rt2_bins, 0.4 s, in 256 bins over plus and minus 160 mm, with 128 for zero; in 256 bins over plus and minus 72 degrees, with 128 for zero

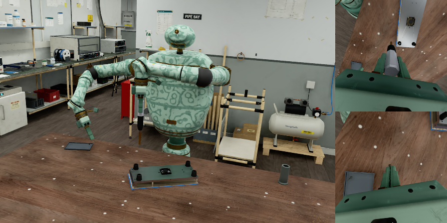R 345 -401 858, 6 48 -87, 74 57 37, 2. L 415 -85 1087, 0 1 -100, 93 36 0, 29. Base. Camera 1757 454 1515, -92 -27 -29, -30 95 5

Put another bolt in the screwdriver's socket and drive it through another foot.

0 134 195 137 162 144 109 254 102 124 142 128 128 128 210 128 128 128
